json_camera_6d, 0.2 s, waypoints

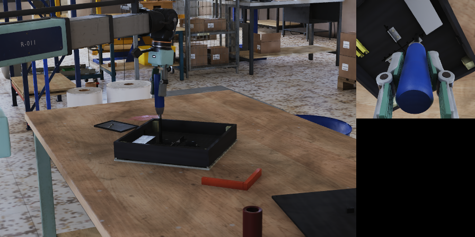R -63 -89 1907, -8 98 16, -60 -17 78, 31. Base. Camera 583, -2 -97 -25
{"arm": {"position": [-0.063, -0.089, 1.907], "rotation": [-0.794, 0.039, -0.607, -0.603, -0.173, 0.778], "gripper": 0.031}, "base": [0.000, 0.000, 0.000]}

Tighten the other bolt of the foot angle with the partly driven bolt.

{"arm": {"position": [-0.063, -0.088, 1.907], "rotation": [-0.795, 0.042, -0.605, -0.603, -0.169, 0.780], "gripper": 0.022}, "base": [0.000, 0.001, 0.000]}
